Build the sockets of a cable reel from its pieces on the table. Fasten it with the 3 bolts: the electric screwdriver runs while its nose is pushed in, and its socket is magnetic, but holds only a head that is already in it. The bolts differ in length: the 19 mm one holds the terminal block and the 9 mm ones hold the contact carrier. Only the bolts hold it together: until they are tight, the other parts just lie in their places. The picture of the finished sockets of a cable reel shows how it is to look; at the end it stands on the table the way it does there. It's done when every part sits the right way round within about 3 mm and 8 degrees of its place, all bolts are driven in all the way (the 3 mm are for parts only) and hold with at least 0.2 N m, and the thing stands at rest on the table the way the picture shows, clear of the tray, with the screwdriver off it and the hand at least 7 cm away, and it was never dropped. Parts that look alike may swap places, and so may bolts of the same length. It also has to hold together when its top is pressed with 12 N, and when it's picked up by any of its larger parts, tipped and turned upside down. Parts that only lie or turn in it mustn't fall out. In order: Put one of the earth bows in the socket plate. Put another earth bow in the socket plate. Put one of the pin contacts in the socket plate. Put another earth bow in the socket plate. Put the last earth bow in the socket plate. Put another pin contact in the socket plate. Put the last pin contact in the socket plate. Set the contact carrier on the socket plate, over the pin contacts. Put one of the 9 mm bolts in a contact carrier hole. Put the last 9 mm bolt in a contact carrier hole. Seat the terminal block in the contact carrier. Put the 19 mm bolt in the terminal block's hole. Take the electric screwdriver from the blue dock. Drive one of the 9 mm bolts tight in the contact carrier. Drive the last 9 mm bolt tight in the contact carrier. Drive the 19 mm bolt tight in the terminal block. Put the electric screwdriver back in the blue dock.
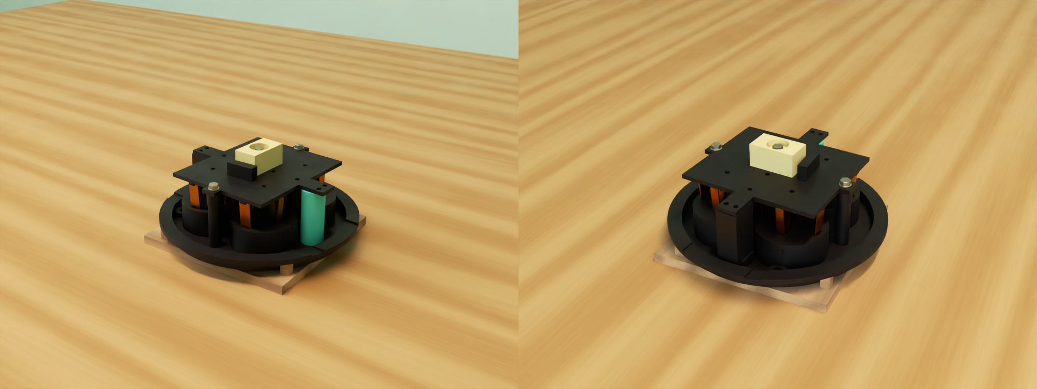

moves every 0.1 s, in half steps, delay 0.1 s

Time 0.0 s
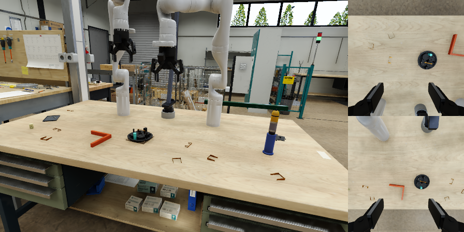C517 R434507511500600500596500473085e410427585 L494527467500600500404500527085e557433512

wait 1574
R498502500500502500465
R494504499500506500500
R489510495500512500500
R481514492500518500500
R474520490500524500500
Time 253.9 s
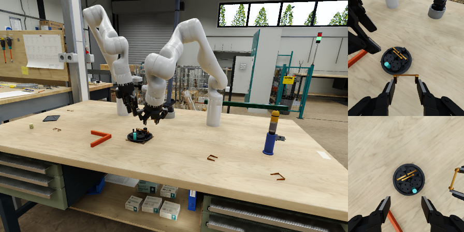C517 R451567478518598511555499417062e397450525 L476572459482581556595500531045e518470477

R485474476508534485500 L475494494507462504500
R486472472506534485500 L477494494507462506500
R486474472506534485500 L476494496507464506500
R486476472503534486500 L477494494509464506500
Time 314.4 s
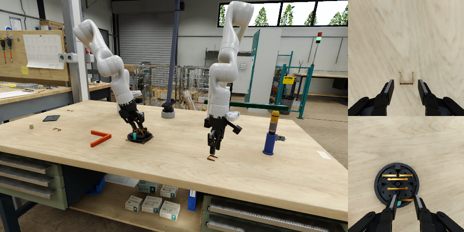C517 R459585471529593523586485451035e392472506 L548592431500600500443500418050e571452477

R500504498
R500504498
hold
R498502500
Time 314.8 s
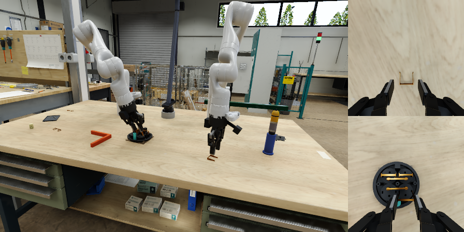C517 R459586471529593523586485451035e392473505 L548592431500600500443500418050e571452477

R498502500500500502500
R500502500499500504500
R502504500498498510500
R504502501498498516500
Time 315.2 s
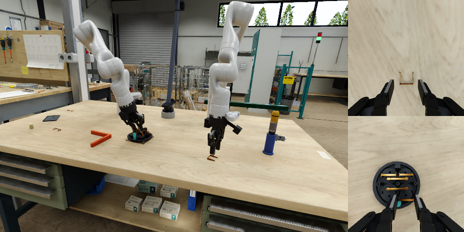C517 R459586471528593524586486451035e393473505 L548592431500600500443500418050e571452477

R506502501498500518500
R506502501494502517500
R507502504490502518500
R509502506481500520500
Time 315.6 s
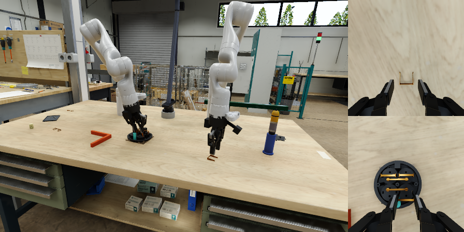C517 R460587472517596522587495451035e402470505 L548592431500600500443500418050e571452477

R509500506479498518500
R503500505489498510500
hold
hold
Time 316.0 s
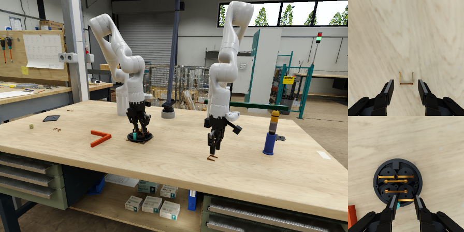C517 R461587472506599511588500452035e411463510 L548592431500600500443500418050e571452477

hold
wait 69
R502502500498500501500 L500508500
R502502500493500503500 L500520498
R503504503488500505500 L502532500500498498500
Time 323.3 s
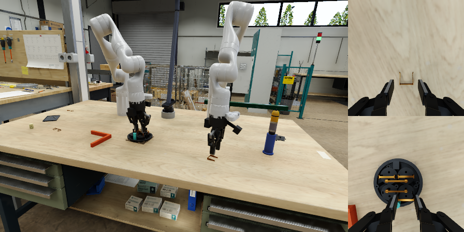C517 R461587473506599510588500452035e411463510 L548592431500600500443500418050e571452477

R503506503486500507500 L500536498
R503506505488500507500 L499530498
R501502502491500504500 L500522498
R501500502495500503500 L500510498
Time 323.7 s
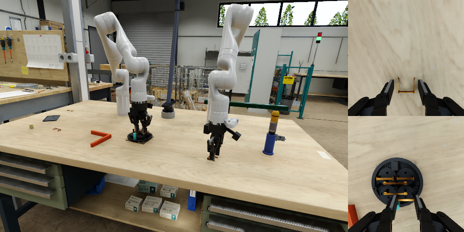C517 R462589473501600502588500452035e416460513 L548599431501600500444501417050e569456473

hold
hold
R498500500500500500514 L500498500498500500460
R500500500500500500508 L500498500498500500460
